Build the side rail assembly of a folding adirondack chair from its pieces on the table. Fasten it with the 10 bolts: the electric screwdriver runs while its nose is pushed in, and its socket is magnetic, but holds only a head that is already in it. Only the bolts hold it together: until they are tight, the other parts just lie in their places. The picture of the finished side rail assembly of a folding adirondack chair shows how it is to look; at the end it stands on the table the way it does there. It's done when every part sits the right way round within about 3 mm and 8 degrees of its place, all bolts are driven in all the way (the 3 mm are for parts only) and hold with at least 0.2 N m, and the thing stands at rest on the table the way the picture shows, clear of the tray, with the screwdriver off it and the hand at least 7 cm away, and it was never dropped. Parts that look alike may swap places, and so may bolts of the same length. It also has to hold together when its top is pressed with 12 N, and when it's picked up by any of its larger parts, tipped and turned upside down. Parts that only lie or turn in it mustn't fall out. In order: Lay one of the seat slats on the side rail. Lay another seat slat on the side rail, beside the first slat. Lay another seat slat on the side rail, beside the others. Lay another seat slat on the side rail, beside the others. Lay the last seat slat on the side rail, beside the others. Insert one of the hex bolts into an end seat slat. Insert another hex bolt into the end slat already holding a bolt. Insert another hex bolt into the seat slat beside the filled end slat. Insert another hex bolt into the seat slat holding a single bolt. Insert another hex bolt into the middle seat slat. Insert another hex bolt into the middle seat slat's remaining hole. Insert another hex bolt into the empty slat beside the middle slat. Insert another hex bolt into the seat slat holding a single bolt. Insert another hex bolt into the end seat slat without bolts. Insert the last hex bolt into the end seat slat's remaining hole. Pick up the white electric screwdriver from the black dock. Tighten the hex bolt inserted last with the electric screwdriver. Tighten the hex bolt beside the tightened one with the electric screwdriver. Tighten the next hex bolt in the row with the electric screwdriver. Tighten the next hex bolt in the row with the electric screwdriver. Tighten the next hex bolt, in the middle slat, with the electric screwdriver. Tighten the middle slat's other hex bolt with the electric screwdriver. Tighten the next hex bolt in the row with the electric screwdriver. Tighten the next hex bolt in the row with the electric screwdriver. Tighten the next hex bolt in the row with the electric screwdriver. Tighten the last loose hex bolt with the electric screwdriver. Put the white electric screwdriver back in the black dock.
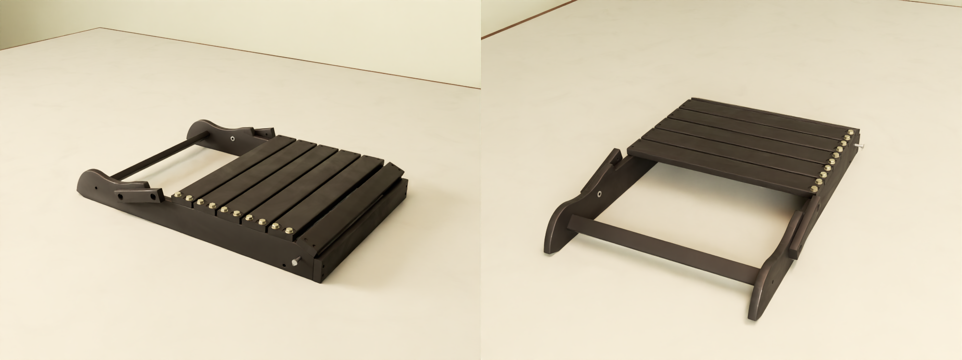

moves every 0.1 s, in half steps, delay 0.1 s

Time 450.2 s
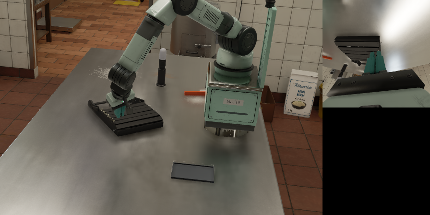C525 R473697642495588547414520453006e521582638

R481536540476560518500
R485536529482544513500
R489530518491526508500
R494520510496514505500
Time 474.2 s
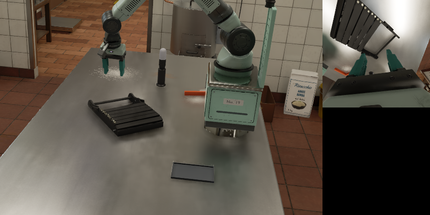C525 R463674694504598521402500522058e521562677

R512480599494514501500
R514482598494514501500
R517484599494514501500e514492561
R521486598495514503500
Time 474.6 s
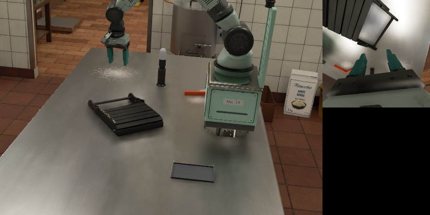C525 R467670717506599516406500533058e524559692

R526488595495514503500
R534490596497514502500
R537490594496514500500
R539486593495514503500
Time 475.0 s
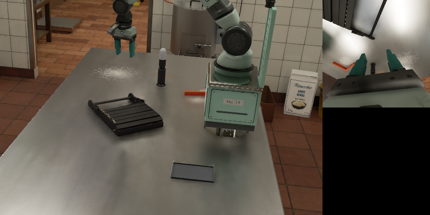C525 R473667734505599512409500541058e527558700

R542486591495514503500
R549488587495514503500
R556492588495516503500
R562494585495516503500
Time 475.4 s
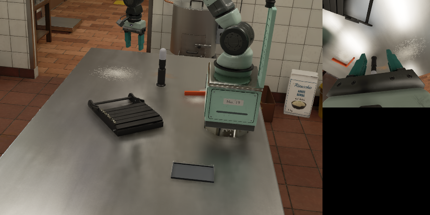C525 R484665755504600507414500552058e533557712

R564498581495514503500e533498550
R570500582495514503500
R571502577495514503500
R573506571497514502500
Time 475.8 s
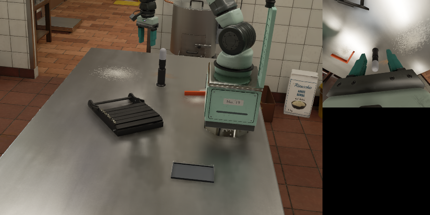C525 R496664770503600503419500559058e539556720

R574512566498514504500
R567516557498512504500
R552516544497510502500
R535514529
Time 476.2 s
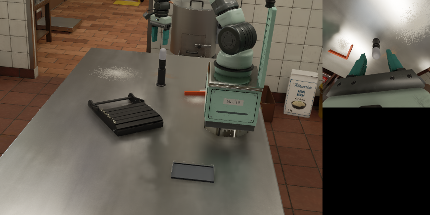C525 R511667783500600501425500566058e545557728

R519508517
R506504506500502500500
hold
R500500500
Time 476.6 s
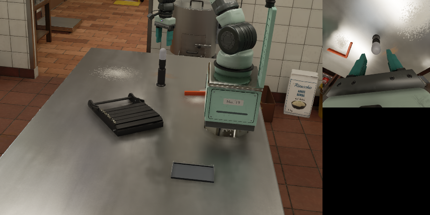C525 R514669786500600500427500568058e546558732

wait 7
R500502500
R500508500
R500516500
R501530497
R502542495
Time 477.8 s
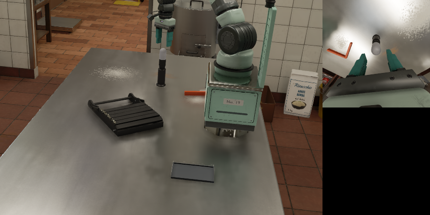C525 R515670786500600500427500568058e546559732

R502554496
R503562498
R502562499
R499554498
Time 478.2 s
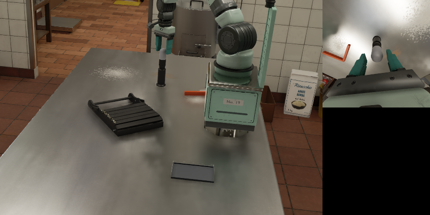C525 R515683785500600500427501568058e542565737

R497542499
R498528501
R498516501
R500510500
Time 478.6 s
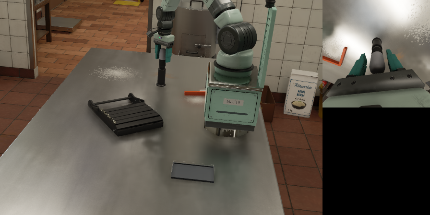C525 R515690785500600500427501568058e540568740

hold
hold
R500500500500500500460
R500500500500500500460
